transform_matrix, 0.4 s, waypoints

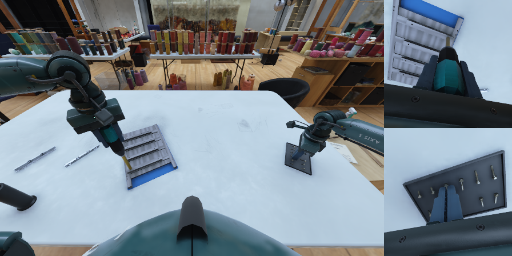R 454 -463 15, 0 0 -100, 80 -60 -1, 2. L 383 245 198, 0 0 -100, -57 82 0, 33. Base. Head 0 42. Camera 112 0 492, 74 0 -67, 0 -100 0
right matrix: 0.599 0.801 -0.004 0.454 0.801 -0.599 0.003 -0.463 0.000 -0.005 -1.000 0.015; gripper: 0.002
left matrix: -0.823 -0.567 0.000 0.383 -0.567 0.823 -0.001 0.245 0.001 -0.001 -1.000 0.198; gripper: 0.033
base: 0.000 0.000 0.000
head: 0.001 0.732

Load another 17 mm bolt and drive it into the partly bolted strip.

right matrix: 0.599 0.801 -0.010 0.454 0.801 -0.599 0.004 -0.463 -0.003 -0.010 -1.000 0.013; gripper: 0.000
left matrix: -0.823 -0.567 -0.002 0.383 -0.567 0.823 -0.003 0.245 0.003 -0.001 -1.000 0.194; gripper: 0.000
